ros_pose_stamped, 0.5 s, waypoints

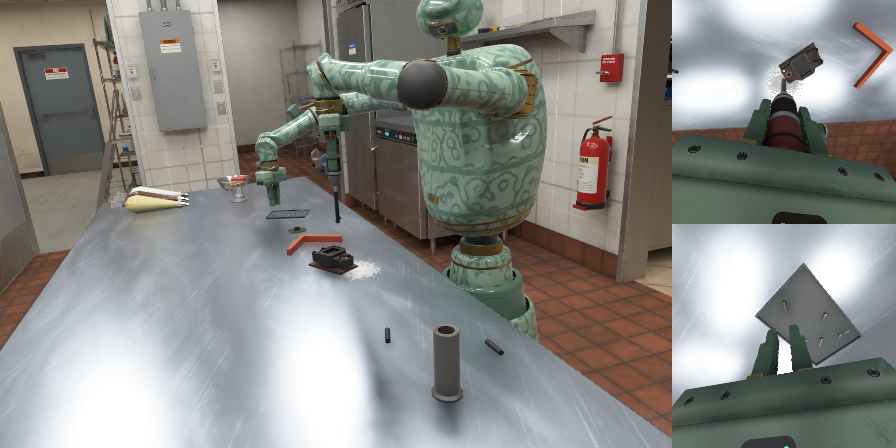R 530 -527 58, -1 3 -100, -84 -55 0, 15. L 471 103 280, 1 0 -100, -29 -96 0, 34. Base. Camera 785 1241 480, -25 -93 -28, -96 28 -8
right_pose: {position: {x: 0.5297, y: -0.5272, z: 0.0575}, orientation: {x: -0.879, y: 0.476, z: 0.014, w: 0.010}}
right_gripper: {position: 0.0152}
left_pose: {position: {x: 0.4705, y: 0.1028, z: 0.2800}, orientation: {x: -0.990, y: 0.144, z: -0.003, w: 0.001}}
left_gripper: {position: 0.0336}
base: {forward: 0.0000, left: 0.0000, turn_left: 0.000}

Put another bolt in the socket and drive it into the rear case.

right_pose: {position: {x: 0.5316, y: -0.5401, z: 0.0315}, orientation: {x: -0.861, y: 0.508, z: 0.001, w: -0.001}}
right_gripper: {position: 0.0142}
left_pose: {position: {x: 0.4704, y: 0.1031, z: 0.2809}, orientation: {x: -0.990, y: 0.144, z: -0.003, w: 0.001}}
left_gripper: {position: 0.0236}
